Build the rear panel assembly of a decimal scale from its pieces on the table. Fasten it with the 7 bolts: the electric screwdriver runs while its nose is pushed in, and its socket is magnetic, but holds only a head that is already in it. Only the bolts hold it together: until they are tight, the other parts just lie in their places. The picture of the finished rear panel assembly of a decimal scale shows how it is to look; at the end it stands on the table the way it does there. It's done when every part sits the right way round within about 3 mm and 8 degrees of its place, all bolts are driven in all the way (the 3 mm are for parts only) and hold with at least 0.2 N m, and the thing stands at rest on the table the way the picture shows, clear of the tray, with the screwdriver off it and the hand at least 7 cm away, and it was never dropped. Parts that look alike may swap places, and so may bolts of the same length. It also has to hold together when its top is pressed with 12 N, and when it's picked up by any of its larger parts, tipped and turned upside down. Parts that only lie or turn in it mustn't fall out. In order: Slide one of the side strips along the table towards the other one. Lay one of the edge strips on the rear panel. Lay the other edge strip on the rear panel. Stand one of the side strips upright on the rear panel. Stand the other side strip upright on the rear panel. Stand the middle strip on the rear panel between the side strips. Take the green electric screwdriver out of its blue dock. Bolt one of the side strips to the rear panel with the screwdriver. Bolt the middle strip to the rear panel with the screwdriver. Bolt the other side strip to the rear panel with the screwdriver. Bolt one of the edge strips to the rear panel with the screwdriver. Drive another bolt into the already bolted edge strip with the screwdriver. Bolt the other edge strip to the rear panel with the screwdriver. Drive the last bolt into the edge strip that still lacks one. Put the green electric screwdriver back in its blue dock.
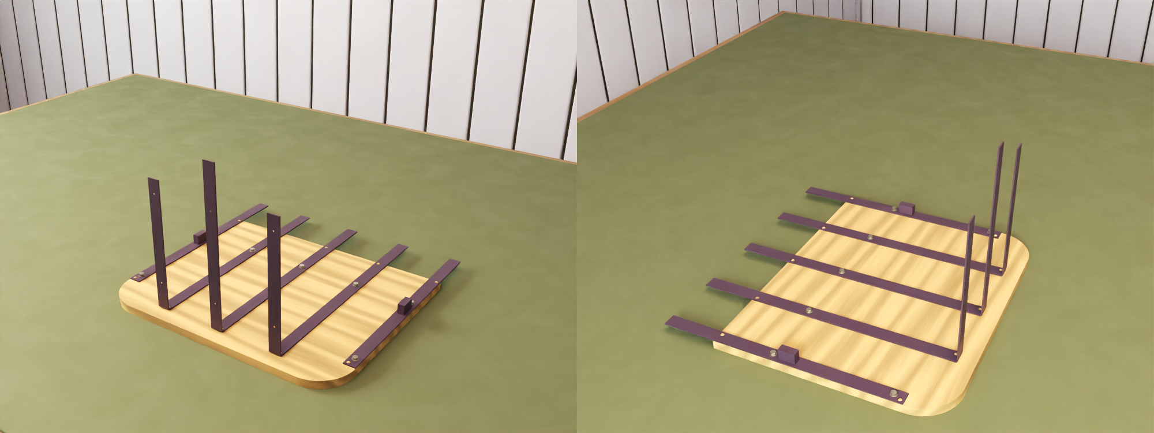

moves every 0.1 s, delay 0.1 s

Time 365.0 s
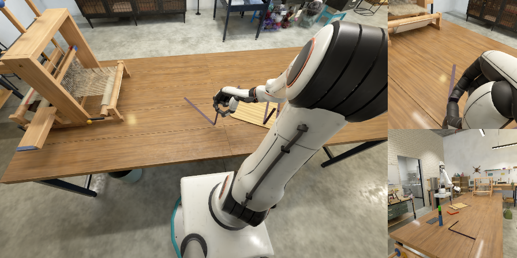C558 R535655374456589486455492589000t524558654i526575656m509564589r486561580l468559572e549532288

R526498511500518499500
R525498512501518499500
R524497512501518499500
R524497512500518499500
R525497512500519499500
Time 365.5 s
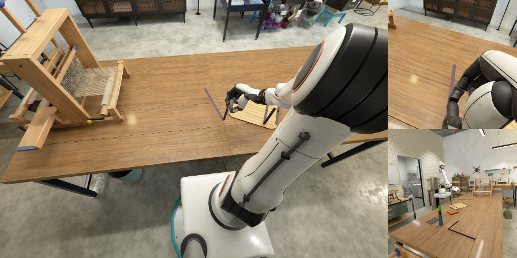C558 R548654382454589501488493599000t524558654i526575656m509564589r486561580l468559572e548531284

R524496512501519499500
R524496511501518499500
R524497511500518499500
R524498512500518499500
R523498512500518498500
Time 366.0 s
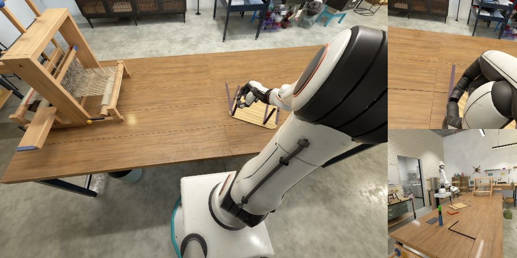C558 R562652389457589516522493597000t524558654i526575656m509564589r486561580l468559572e547530281

R523498512500519498500
R522499511501518499500
R520501510501516499500
R515506507500512499500
R509512505500508499500
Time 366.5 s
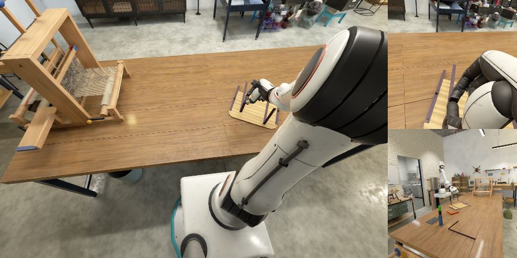C558 R574654395464589528550493586000t524558654i526575656m509564589r486561580l468559572e547530282

R504514502
R501512500
R500506500
hold
hold
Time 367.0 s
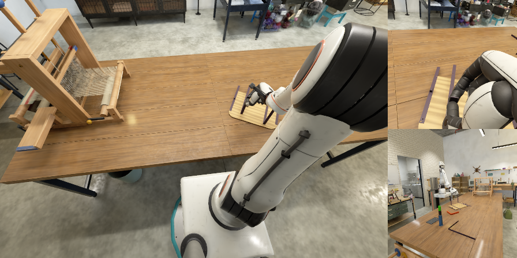C558 R575659396466589529553493585000t524558654i526575656m509564589r486561580l468559572e549531285

hold
hold
hold
hold
hold
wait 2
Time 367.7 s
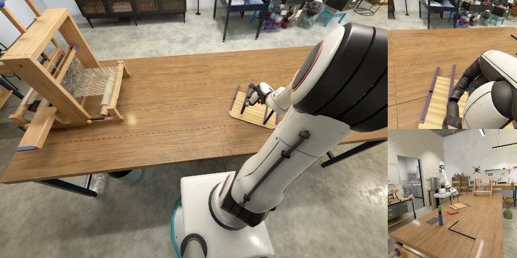C558 R575659396466589529553492585000t524558654i526575656m509564589r486561580l468559572e549531285

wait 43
R500500499
R499502498
R499506498
R500508498
R500509498
R499507498500501500500
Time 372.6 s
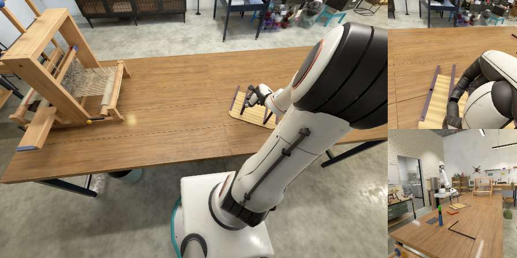C558 R575662396466589529553492585000t524558654i526575656m509564589r486561580l468559572e550532288

R499504499
hold
hold
hold
hold
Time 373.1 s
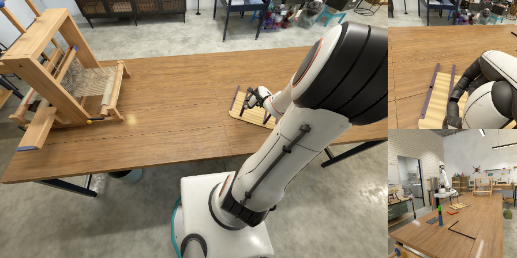C558 R575664396466589529553493584000t524558654i526575656m509564589r486561580l468559572e550532288

hold
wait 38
R500500500501499501500
hold
R501500499500500500500
hold
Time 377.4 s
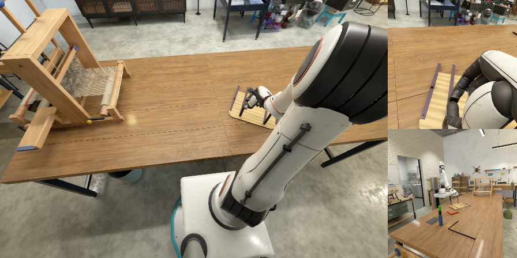C558 R575664396465589529553493585000t524558654i526575656m509564589r486561580l468559572e551532289

hold
hold
hold
hold
Rt502511494
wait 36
R499500500
R499501500
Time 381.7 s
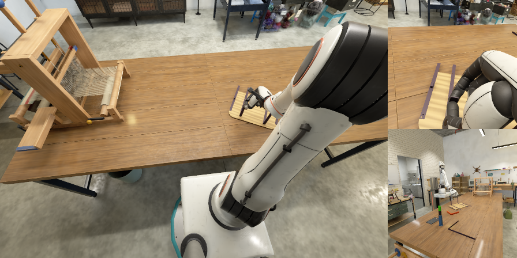C558 R575664396465589529553493585000t524558654i526575656m509564589r486561580l468559572e551532289

R500502499
R500502499
R500502499
hold
hold
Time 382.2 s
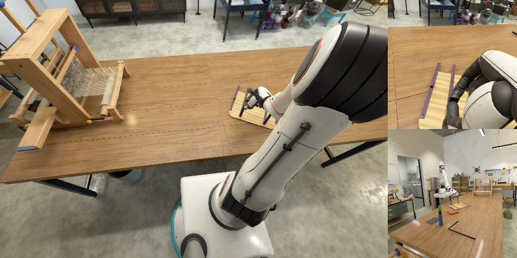C558 R575665396465589529553493585000t524558653i526575656m509564589r486561580l468559572e551532290

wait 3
R499501500
R499499500
R500498500
hold
R501497500
hold
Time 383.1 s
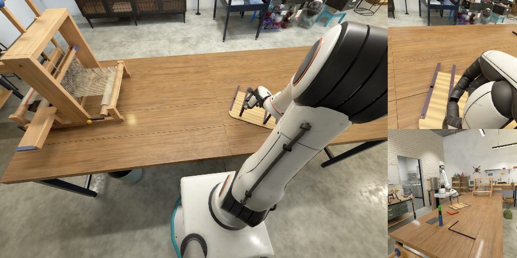C558 R575664396465589529553493585000t524558654i526575656m509564589r486561580l468559572e551532289

hold
hold
hold
hold
hold
hold
